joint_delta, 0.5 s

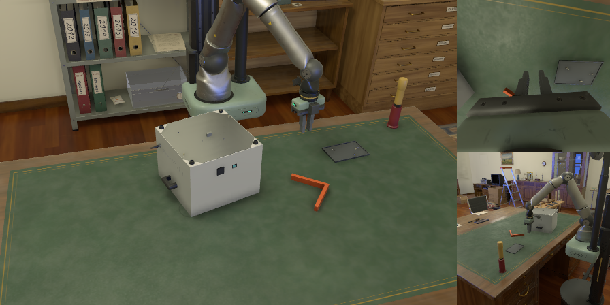R joints -10 25 22 110 -14 46 28, 462 227 112, 3 1 -100, -21 98 0, 20. Torso joints 430. Base. Camera 1849 -495 1065, -78 25 -57, 29 96 2

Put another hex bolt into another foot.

R486603565427419515255500
